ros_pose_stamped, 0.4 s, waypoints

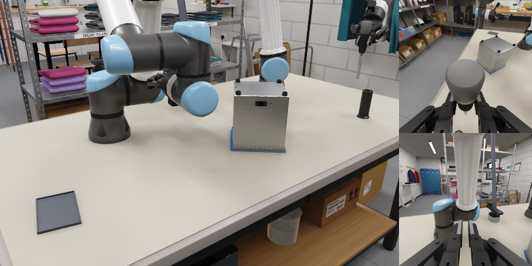R 371 -365 272, -97 26 -6, 26 97 0, 10. L 493 424 313, 27 -78 -56, -95 -31 -1, 29. Camera 1220 -865 521, -74 54 -39, 59 81 0
right_pose: {position: {x: 0.3712, y: -0.3652, z: 0.2721}, orientation: {x: -0.093, y: -0.722, z: -0.090, w: 0.680}}
right_gripper: {position: 0.0100}
left_pose: {position: {x: 0.4935, y: 0.4238, z: 0.3133}, orientation: {x: 0.715, y: -0.520, z: 0.382, w: 0.269}}
left_gripper: {position: 0.0286}

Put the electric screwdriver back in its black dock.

right_pose: {position: {x: 0.3712, y: -0.3654, z: 0.2721}, orientation: {x: -0.093, y: -0.722, z: -0.088, w: 0.680}}
left_pose: {position: {x: 0.5040, y: 0.4949, z: 0.2666}, orientation: {x: 0.717, y: -0.518, z: 0.381, w: 0.269}}
left_gripper: {position: 0.0188}
